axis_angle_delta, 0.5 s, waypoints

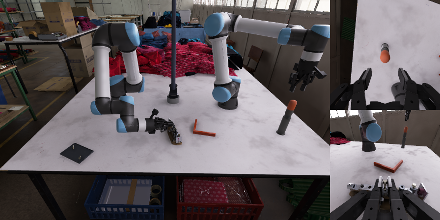R 427 -29 81, -36 91 -21, 93 37 0, 11. L 395 647 295, 0 0 -100, 26 -97 0, 60. Camera 1267 -17 686, -85 -3 -52, -3 100 -1

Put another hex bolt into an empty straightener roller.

right position: 0.0 0.0 -0.3; gripper: 0.9
left position: 0.0 0.0 0.0
